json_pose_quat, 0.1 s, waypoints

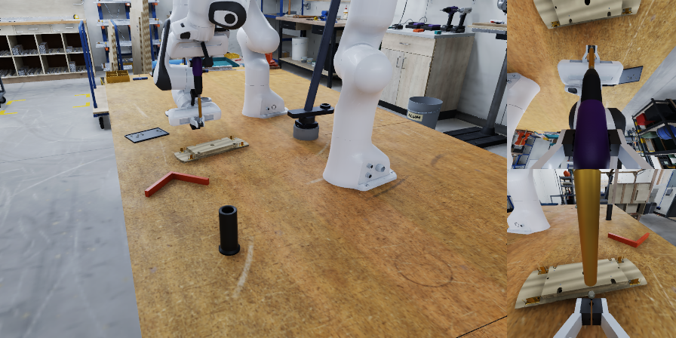R 401 -90 75, -4 97 -25, 100 4 -1, 2. L 399 -75 299, 4 -45 -89, 100 9 0, 34. Camera 692 1173 509, -33 -84 -44, -93 37 0
{"right": {"position": [0.401, -0.090, 0.075], "rotation": [0.445, -0.549, -0.568, -0.422], "gripper": 0.002}, "left": {"position": [0.399, -0.075, 0.299], "rotation": [0.171, 0.658, 0.717, -0.155], "gripper": 0.034}}

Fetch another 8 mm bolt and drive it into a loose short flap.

{"right": {"rotation": [0.440, -0.549, -0.574, -0.419], "gripper": 0.000}, "left": {"position": [0.398, -0.077, 0.295], "rotation": [0.166, 0.660, 0.717, -0.150], "gripper": 0.000}}
